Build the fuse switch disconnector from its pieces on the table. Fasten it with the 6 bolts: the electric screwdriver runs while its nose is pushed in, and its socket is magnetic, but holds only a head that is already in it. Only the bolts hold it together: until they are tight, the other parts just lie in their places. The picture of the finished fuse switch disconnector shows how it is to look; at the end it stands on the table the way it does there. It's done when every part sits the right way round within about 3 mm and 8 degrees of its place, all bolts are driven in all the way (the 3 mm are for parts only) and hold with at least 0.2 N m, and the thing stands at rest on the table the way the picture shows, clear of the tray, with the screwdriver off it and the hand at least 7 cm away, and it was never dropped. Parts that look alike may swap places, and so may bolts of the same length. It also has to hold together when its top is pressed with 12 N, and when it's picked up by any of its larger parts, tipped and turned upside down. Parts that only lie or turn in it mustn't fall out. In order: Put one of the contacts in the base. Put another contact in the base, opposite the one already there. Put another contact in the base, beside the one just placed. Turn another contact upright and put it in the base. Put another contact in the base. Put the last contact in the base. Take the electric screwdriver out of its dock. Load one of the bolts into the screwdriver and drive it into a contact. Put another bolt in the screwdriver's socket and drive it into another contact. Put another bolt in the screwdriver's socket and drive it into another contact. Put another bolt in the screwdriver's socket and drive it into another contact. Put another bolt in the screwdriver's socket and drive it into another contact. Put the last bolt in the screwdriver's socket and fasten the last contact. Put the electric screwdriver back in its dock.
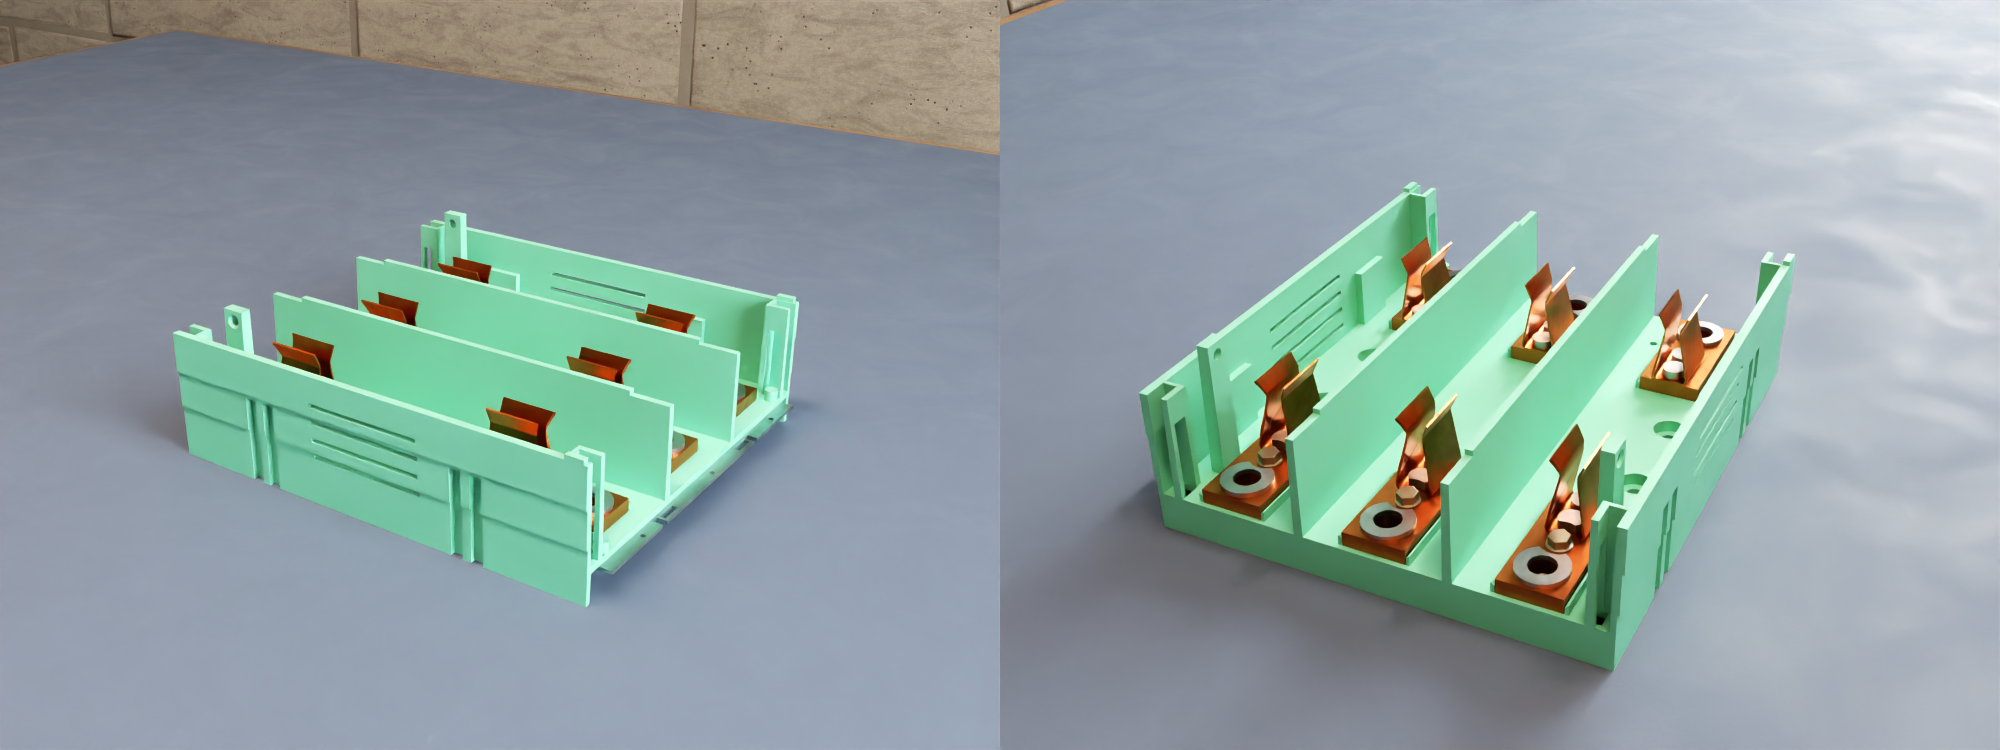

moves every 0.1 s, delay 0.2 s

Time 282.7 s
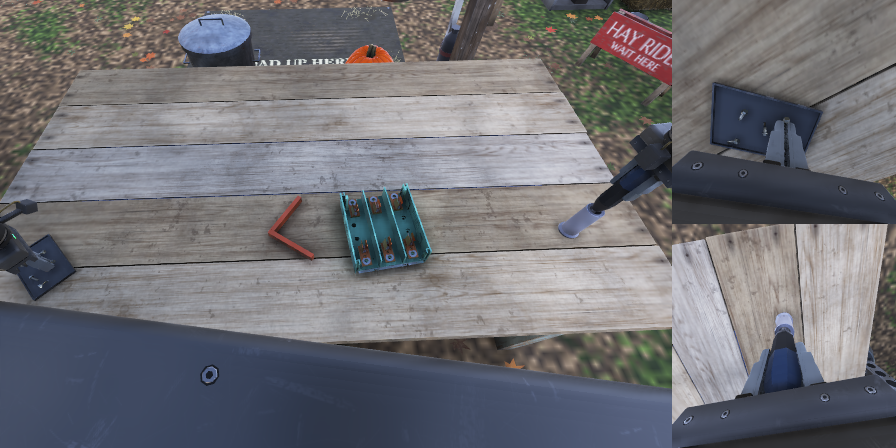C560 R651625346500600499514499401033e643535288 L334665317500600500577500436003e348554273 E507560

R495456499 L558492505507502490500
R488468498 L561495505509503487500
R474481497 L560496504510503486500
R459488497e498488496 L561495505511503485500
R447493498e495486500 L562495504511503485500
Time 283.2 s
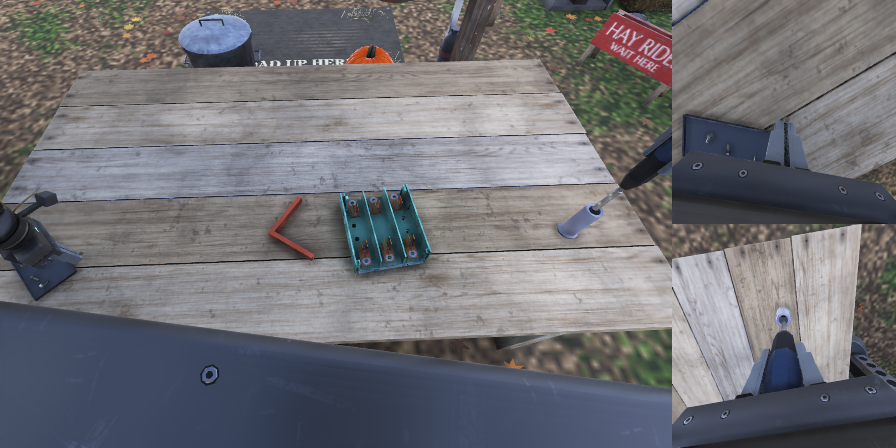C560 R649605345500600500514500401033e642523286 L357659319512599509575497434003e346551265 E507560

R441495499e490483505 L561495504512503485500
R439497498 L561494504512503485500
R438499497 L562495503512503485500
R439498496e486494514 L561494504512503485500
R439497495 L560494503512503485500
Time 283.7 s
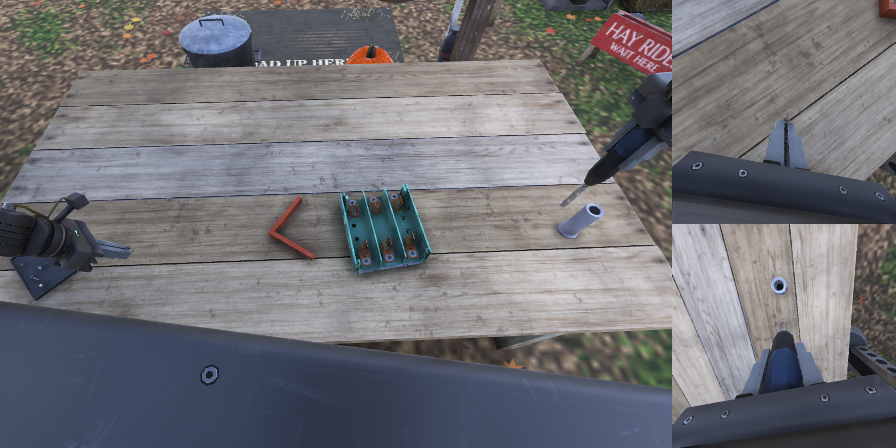C560 R626601344500600500514500401033e639517287 L387656322535590525570493429003e346551262 E507560

R440497494 L559493503513503485500
R440497495e477492519 L559492502513503486500
R440497496e470485521 L561492503513503486500
R441497497 L561492504513502486500
R442498497e466490523 L563493505513502486500
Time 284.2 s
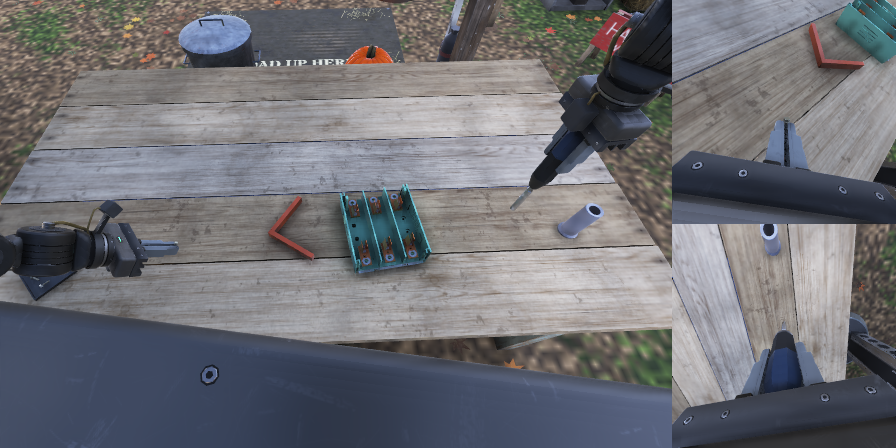C560 R600601342500600500514500401033e631515295 L412654324554575538565492424003e347555267 E507560

R444499498 L562494505513502486500
R444499498 L562494504513502487500
R442498497 L561493504513501487500
R439497496e456495522 L561493504513501487500
R438495496 L561493505513501487500
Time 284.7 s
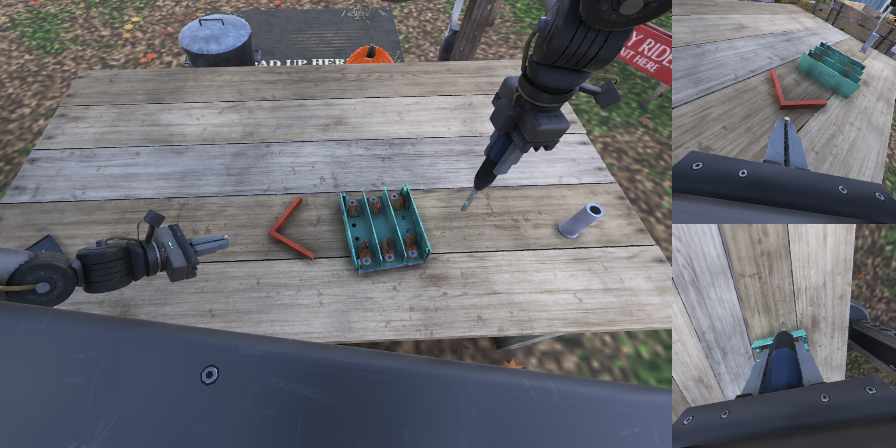C560 R572600341500600499514499401033e615510305 L442650326570553549560494420003e354569281 E507560

R437494497 L561494504512501488500
R439495497 L561495505510501490500
R438496496e447497513 L560495506508500492500
R438496495 L555496508506500495500
R437496495 L544498510503500497500
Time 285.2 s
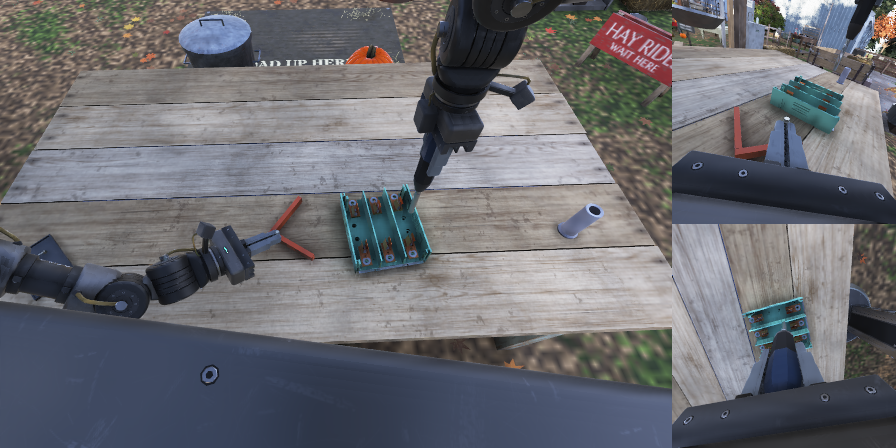C560 R543599339500600499514499401033e593509315 L471647328579527556558498419003e370592292 E507560

R437497495 L533501512
R441498495 L521503511
R446498495 L513502508
R456497496 L505501504
R466497496e467498495 L502500501
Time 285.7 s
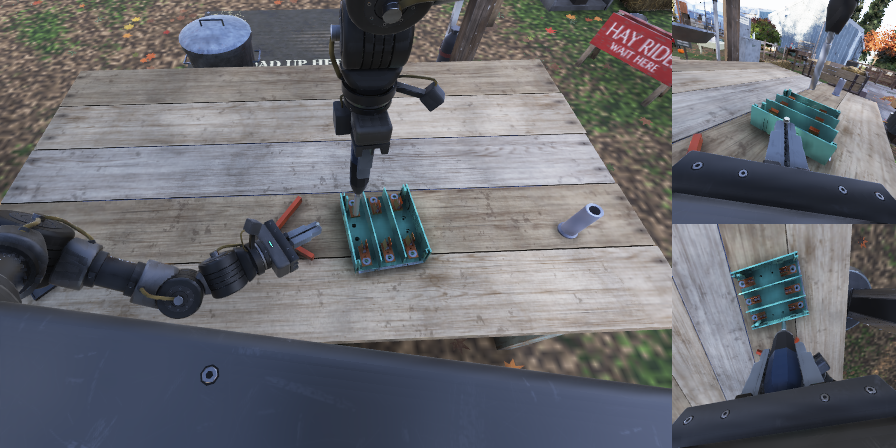C560 R510598337500600499514499401033e566510318 L494646334581517557558500418003e385603299 E507560

R478497497
R487498499
R494498500
hold
hold
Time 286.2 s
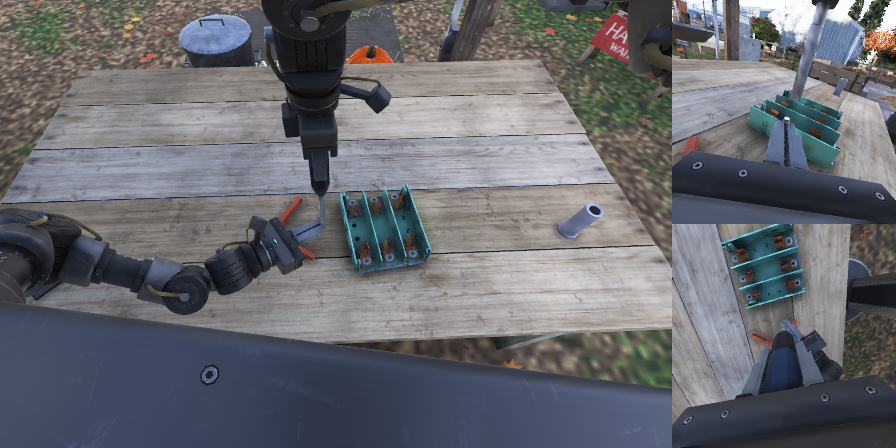C560 R495598335500600499514499401033e552510317 L495647335580518557558500418003e386603300 E507560

hold
hold
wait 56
R501501499
R501507499
R501512500
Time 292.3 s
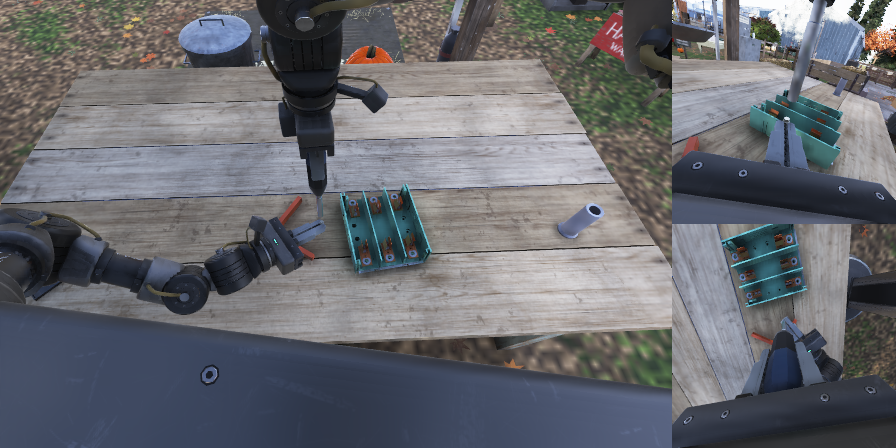C560 R495598335500600499514499401033e551510317 L495647335580518557558500418003e386603300 E507560

R501513500
R501511500
R500508499
R500505500500506500500 L500499499
R500502499500525500500
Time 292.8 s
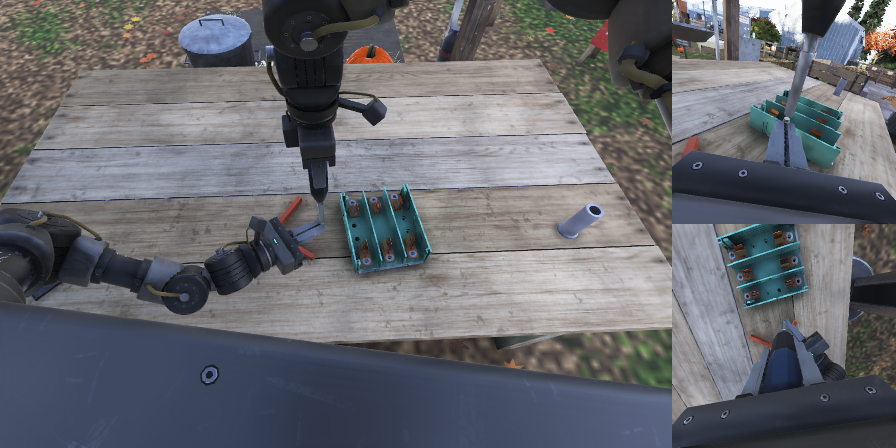C560 R495603335500600499514499401033e551513318 L495647335580518557558500418003e386603300 E507560

R500501499500543500500
R501500500500552500500 L501499500
R501500500500540500500
R500499500500503500500
R500499499500467500500
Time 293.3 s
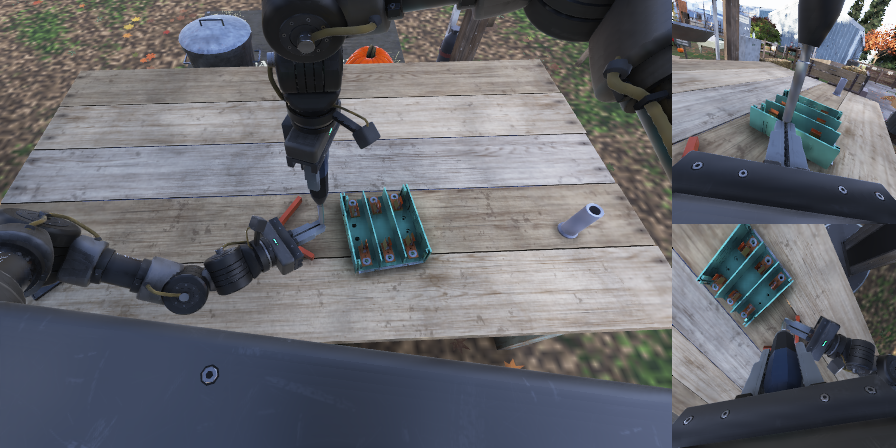C560 R495605335500600499461499408033e552518320 L495646335580518557558500418002e386603300 E507560

R500499499500447500500
R500499499500443500500
R500500500500442500500
R500500500500443500500
R500500499501447500500
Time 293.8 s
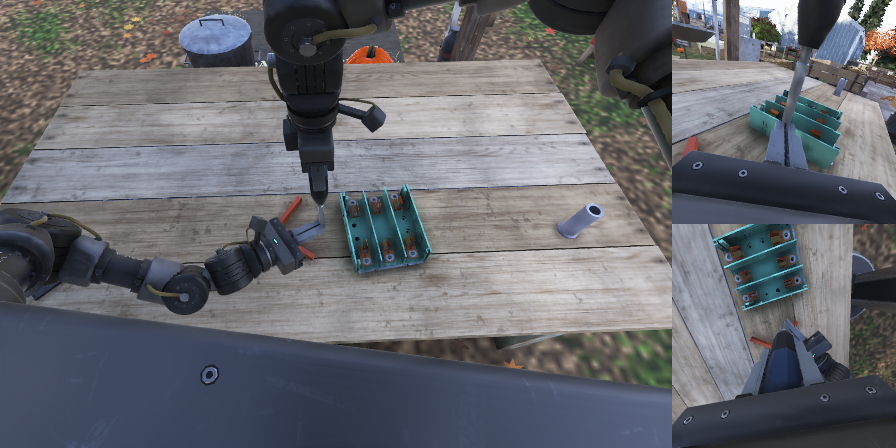C560 R495605335500600499519499402033e551517320 L495646335580518557558500418002e386603300 E507560

R500500499501457500500
R500500499501490500500
R500500500500525500500
R500500500500534500500
hold
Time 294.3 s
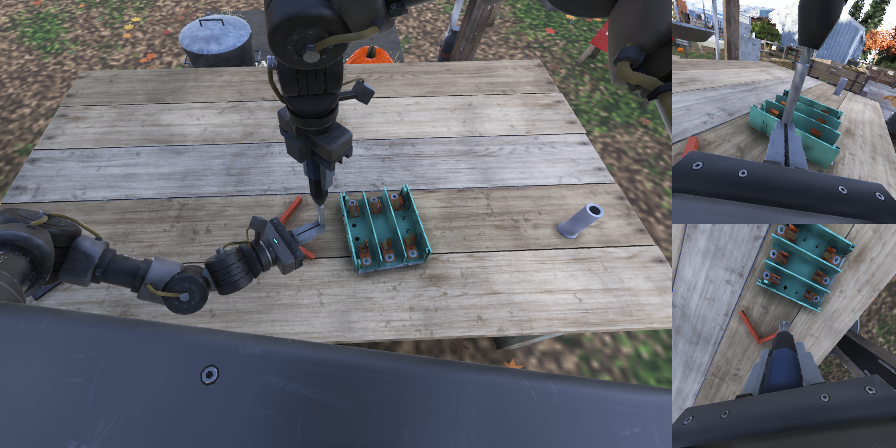C560 R495605335500600500569500427033e550513318 L495647335580518557558500418002e386603300 E507560

R501500500500505500500
hold
hold
Re505526509
hold
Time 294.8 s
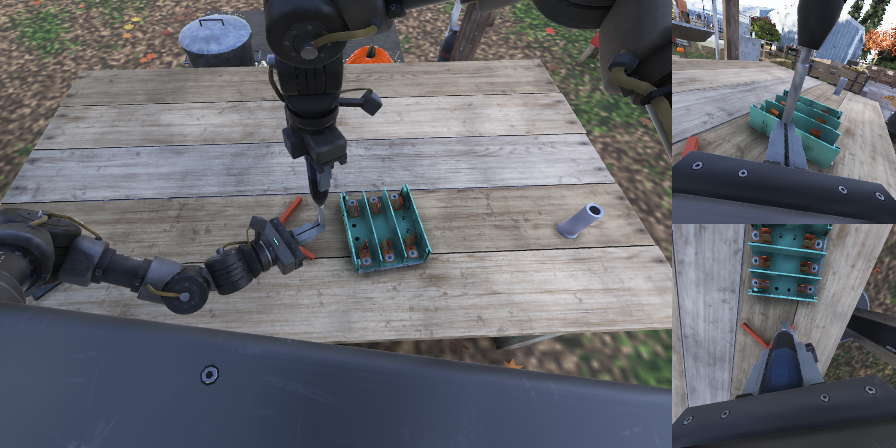C560 R495605335500600499549499413033e551515319 L495647335580518557558500418002e386603300 E507560

hold
hold
R500499499
hold
hold
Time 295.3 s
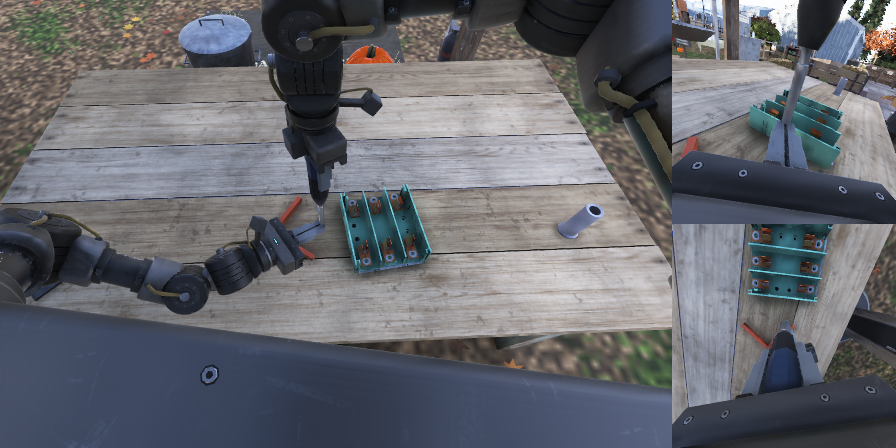C560 R495606335500600499549499413033e552522321 L495647335580518557558500418002e386603300 E507560

hold
hold
hold
hold
hold
hold
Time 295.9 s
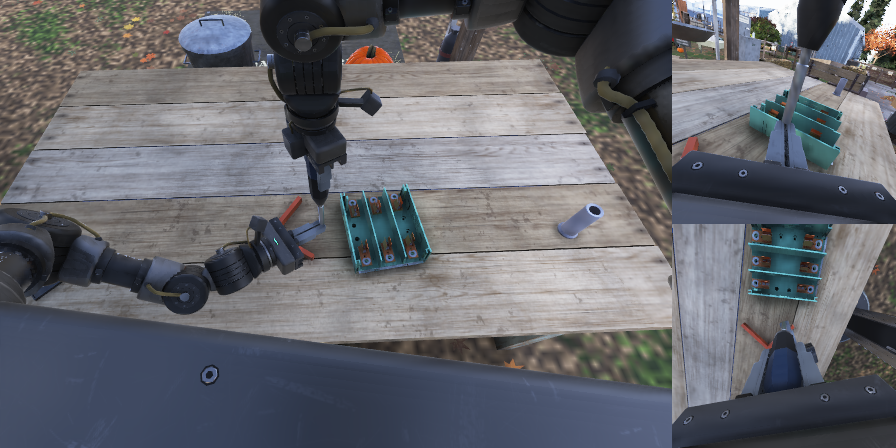C560 R495605335500600500549499413033e552522321 L495647335580518557558500418002e386603300 E507560

hold
hold
hold
hold
hold
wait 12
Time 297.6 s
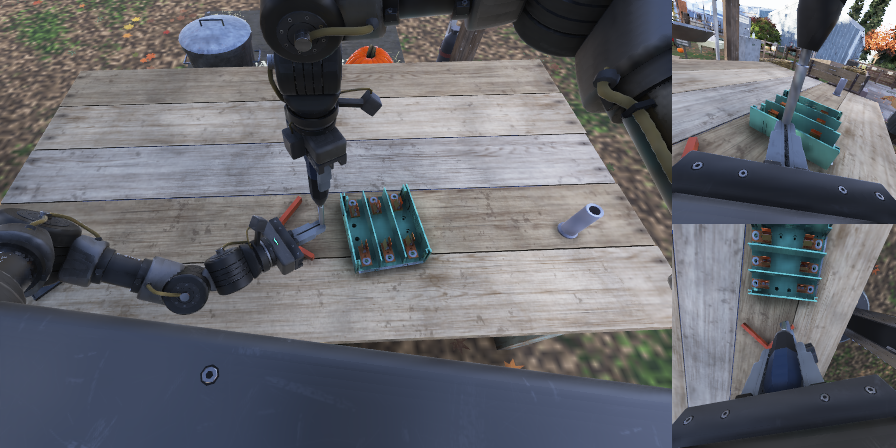C560 R495606335500600499549499413033e552522321 L495647335580518557558500418002e386603300 E507560

hold
hold
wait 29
L500500500500500500514
L500500500500500500511
hold
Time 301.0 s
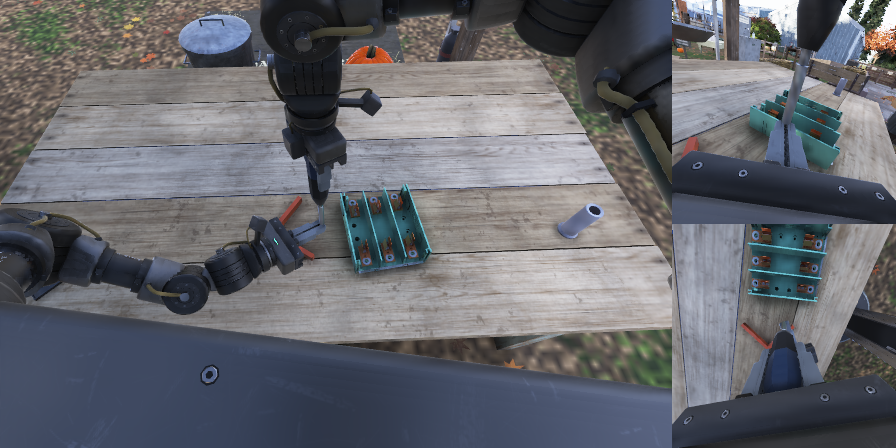C560 R495606335500600499549499413033e552522321 L495647335580518557558500418003e386603300 E507560

L500500499
L498500498
L493499495
R501498501 L484498491
R504496505e503494499 L472498487498500500500
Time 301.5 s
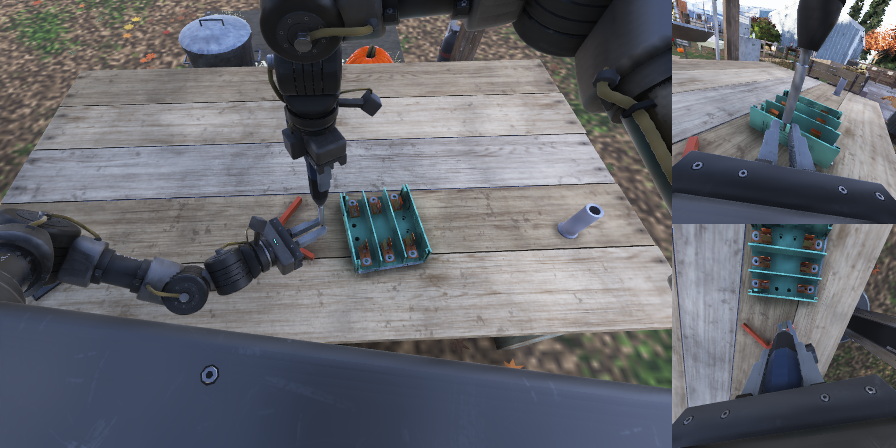C560 R495606335500600500549499413033e552522321 L495647335580518557558500418014e386603300 E507560

R510492512e506486497 L460499486495499500500
R518487522e509477494 L451501487490498500500e464472484
R525487530e511474493 L446503490485497499500
R530490536 L443503493479495499500
R531499537e512494499 L443504494474493499500
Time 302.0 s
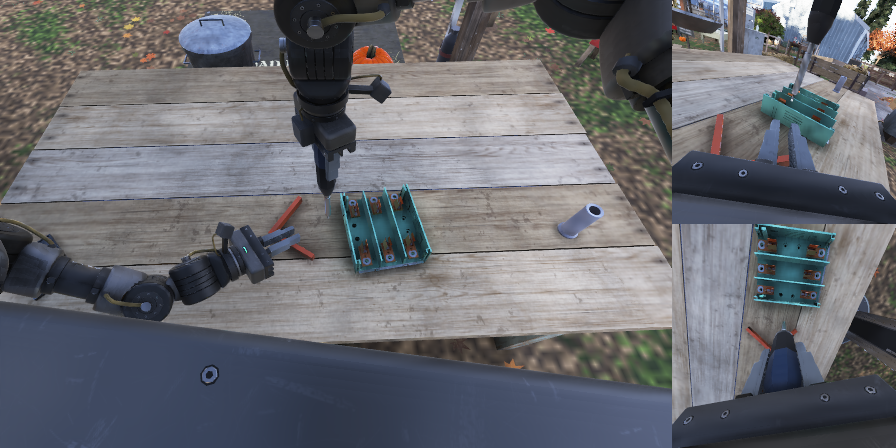C560 R499603341500600499549499413033e554518320 L478646329579523556559493420014e375596294 E507560

R528509535 L445506494472491500500
R523518530 L445507495472490500500
R516523521 L444506495472489500500
R510526514 L443506494472487500500
R505527506 L443507492473486501500
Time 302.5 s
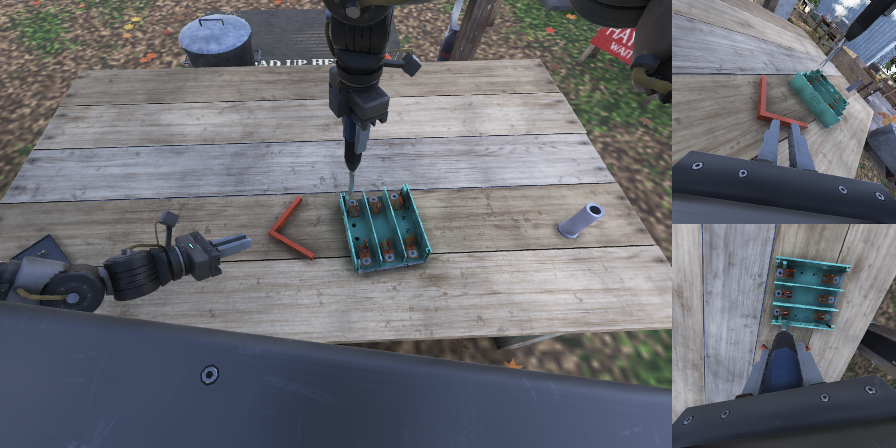C560 R512606357500600499549499413033e558516320 L451649326573545552568461438014e357576284 E507560

R502524502 L445507491474485501500
R501517499 L443506493474484502500
R500509499 L443505493474483502500
L443503492475482503500
R500500499 L443503491476481504500
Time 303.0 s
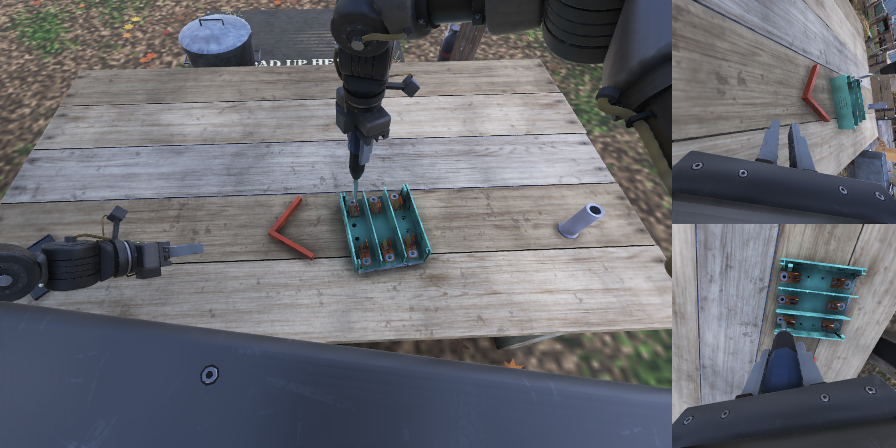C560 R514617360500600500549499413033e558525323 L427652323562565545578443474014e348559270 E507560

L443501492477480504500
L442502493478479505500
L443503493479478506500
L442505493480477507500
L442505493481477507500
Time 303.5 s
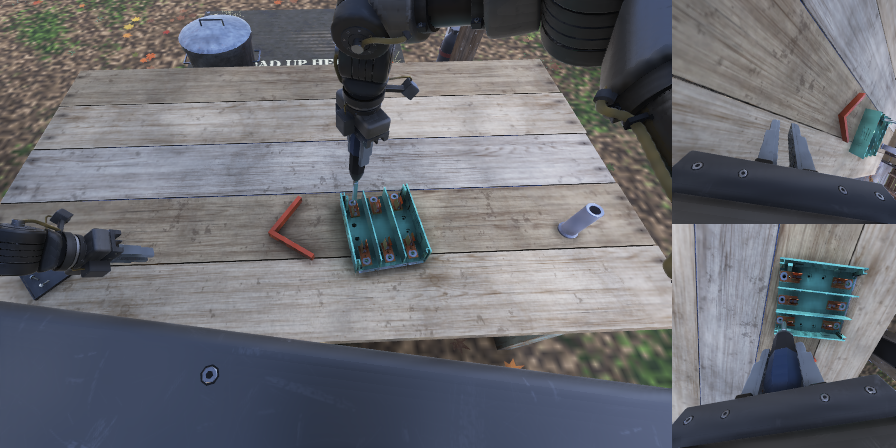C560 R514618360500600500549500413033e558526323 L399653319545583533581446523014e345550259 E507560

L443506494483477507500
L443507495483476508500
L444507495484475510500
L445506494485475511500
L445505492487476511500
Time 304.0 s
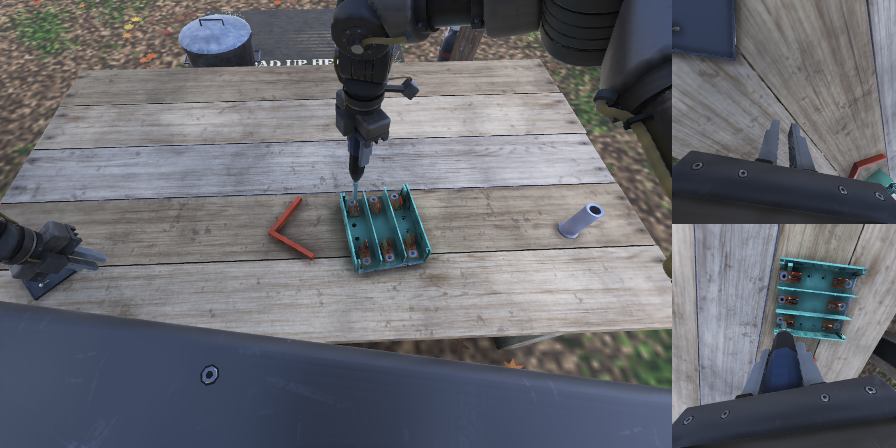C560 R514618360500600500549500413033e558526323 L369656316524596517566471570014e345548257 E507560

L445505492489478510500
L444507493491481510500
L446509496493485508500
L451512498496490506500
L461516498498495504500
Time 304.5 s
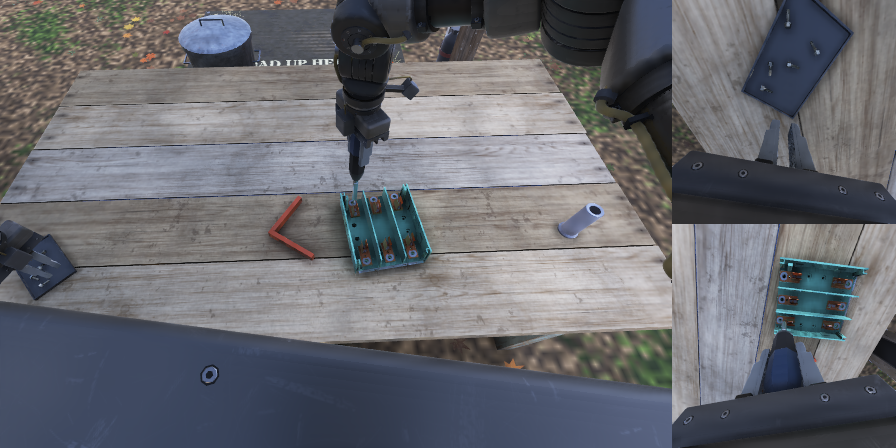C560 R514618360500600500549500413033e558525323 L342658312504600503538495592014e346550261 E507560

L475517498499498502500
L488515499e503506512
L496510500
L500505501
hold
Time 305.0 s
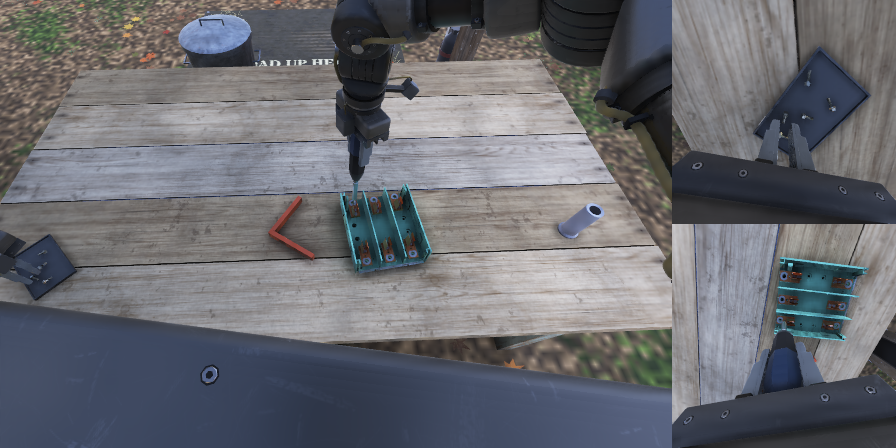C560 R514618360500600500549500413033e559526323 L328666311500600500531500595014e347554268 E507560

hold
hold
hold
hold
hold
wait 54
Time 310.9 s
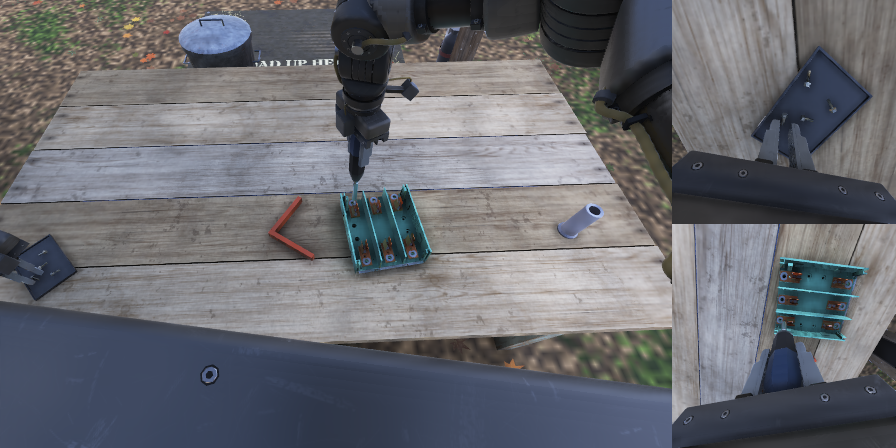C560 R514618360500600500549500413033e558526323 L328667311500600500531500595014e348555269 E507560

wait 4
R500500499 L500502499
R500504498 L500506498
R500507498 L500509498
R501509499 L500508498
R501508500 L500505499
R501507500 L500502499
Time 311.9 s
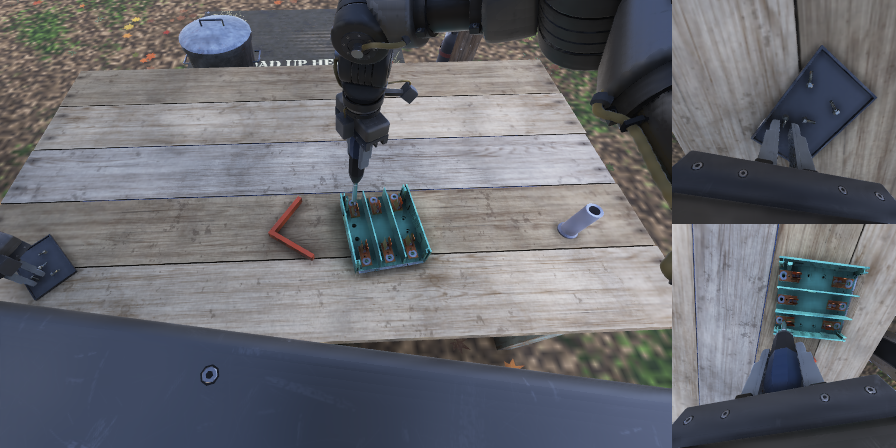C560 R514620360500600500549500413033e558527323 L328669311500600500531500595014e348556270 E507560

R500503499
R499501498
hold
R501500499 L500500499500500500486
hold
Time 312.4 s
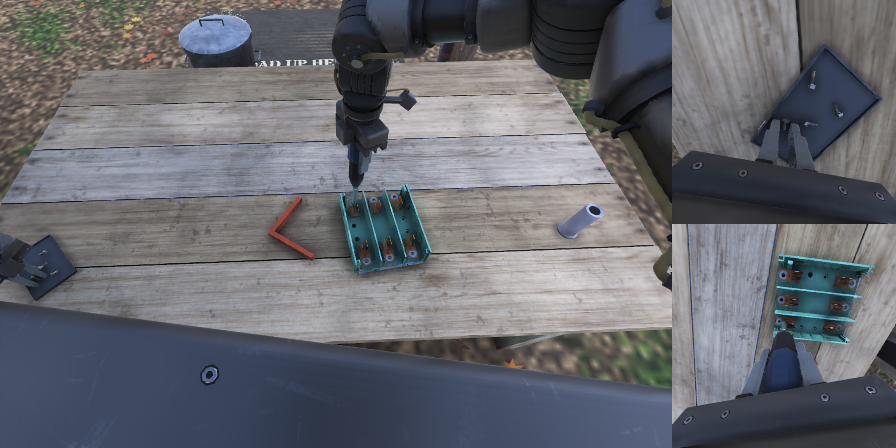C560 R514623360500600500549500413033e558529324 L328670310500600500531500595014e348556270 E507560

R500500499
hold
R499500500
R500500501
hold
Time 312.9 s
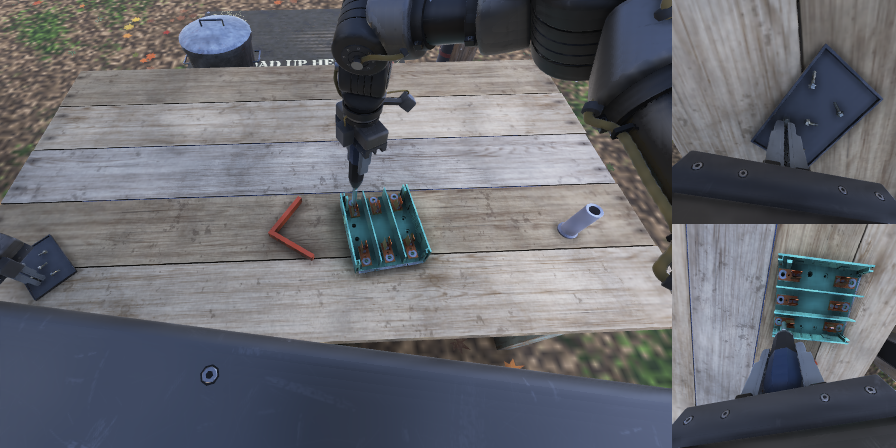C560 R514624359500600500549500413033e558530324 L328670310500600500531500595003e348556270 E507560

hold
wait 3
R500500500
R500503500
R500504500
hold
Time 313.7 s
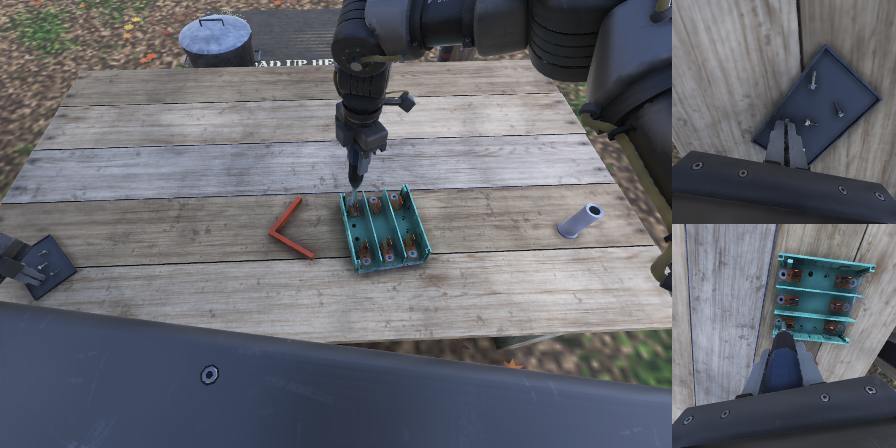C560 R514624360500600500549499413033e558530324 L328670310500600500531500595003e348556270 E507560

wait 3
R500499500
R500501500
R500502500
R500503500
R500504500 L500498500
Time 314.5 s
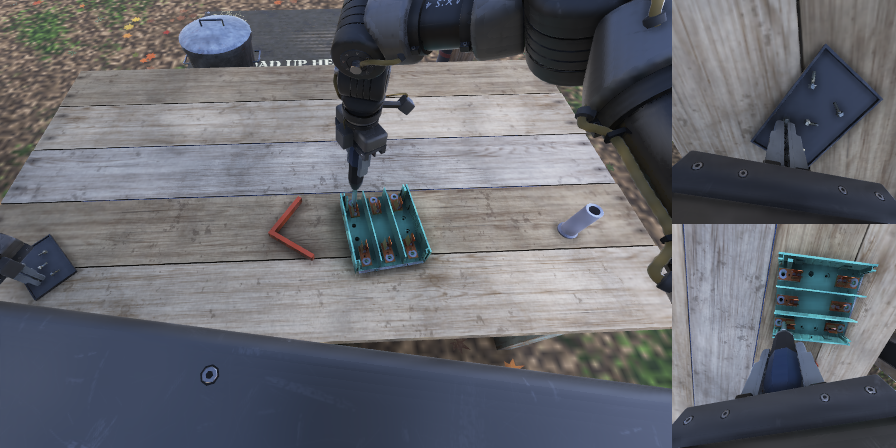C560 R514626360500600499549499413033e558531324 L328670310500600500531500595003e348556270 E507560

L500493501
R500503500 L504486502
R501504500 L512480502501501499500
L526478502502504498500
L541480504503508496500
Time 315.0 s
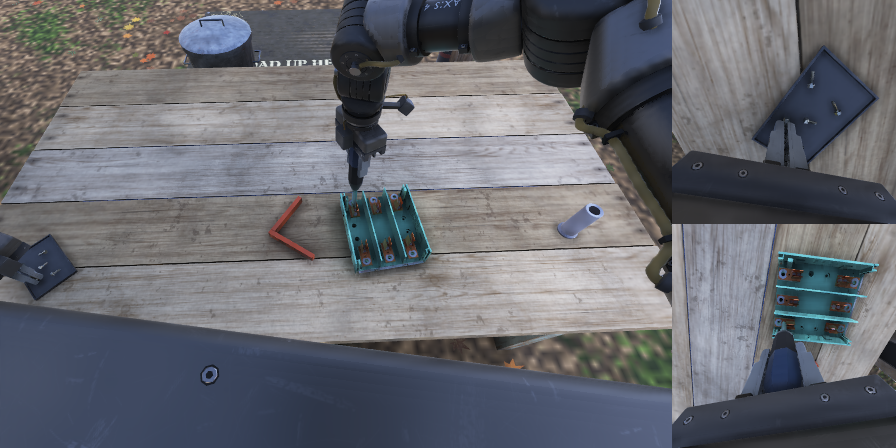C560 R514626360501600499549499413033e558532324 L328668311500600501531500595003e348555269 E507560

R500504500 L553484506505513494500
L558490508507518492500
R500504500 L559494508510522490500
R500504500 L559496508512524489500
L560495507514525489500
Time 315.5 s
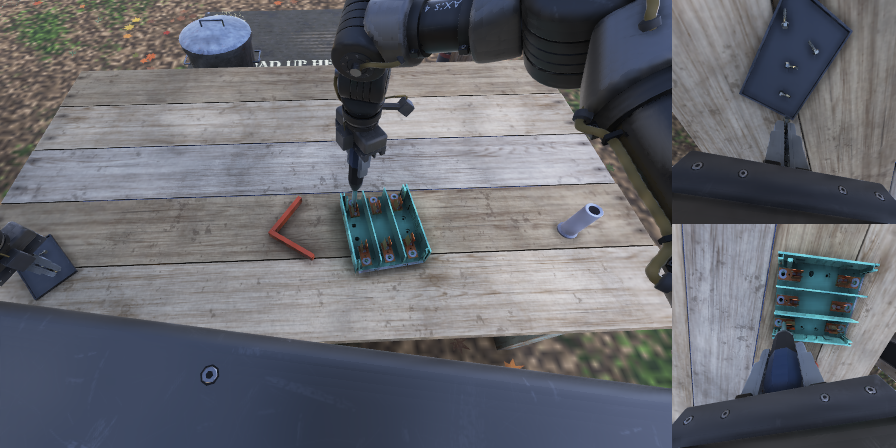C560 R514627360500600499549499413033e557532324 L347659313507600507545491589003e345550261 E507560

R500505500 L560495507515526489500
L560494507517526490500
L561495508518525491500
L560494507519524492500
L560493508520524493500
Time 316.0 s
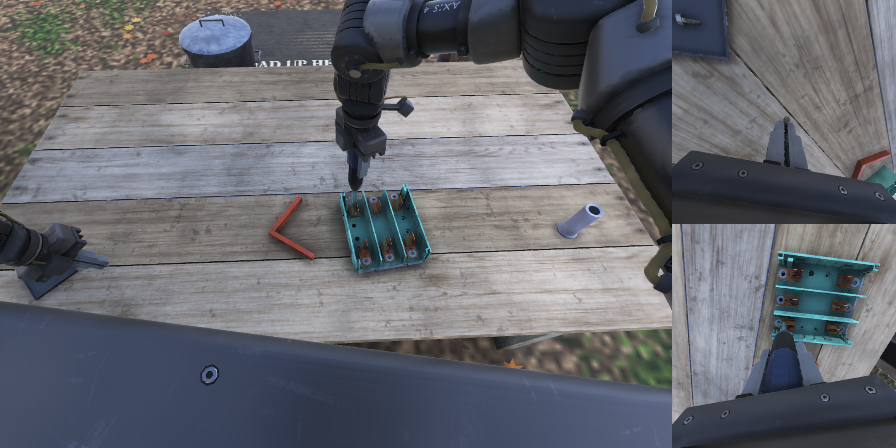C560 R514627360501600500549499413033e557532325 L375657317529593521573464558003e345548258 E507560

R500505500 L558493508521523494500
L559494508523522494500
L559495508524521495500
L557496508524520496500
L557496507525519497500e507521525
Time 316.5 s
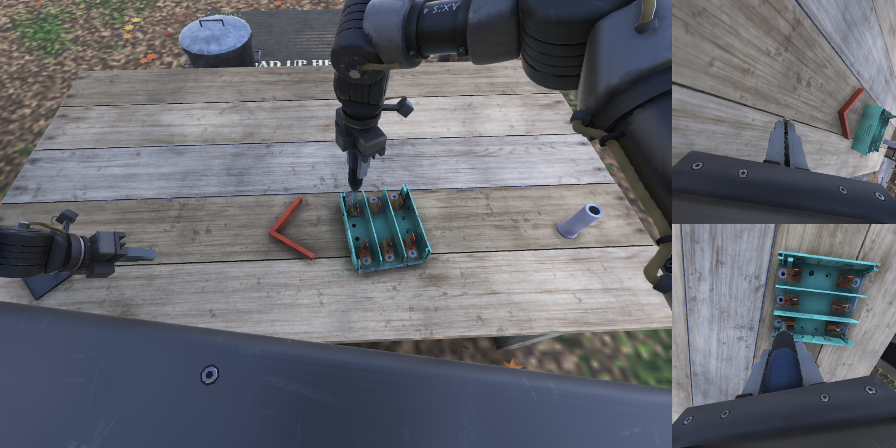C560 R514627360501600500549499413033e557532325 L404653320549580535582445512003e346551261 E507560

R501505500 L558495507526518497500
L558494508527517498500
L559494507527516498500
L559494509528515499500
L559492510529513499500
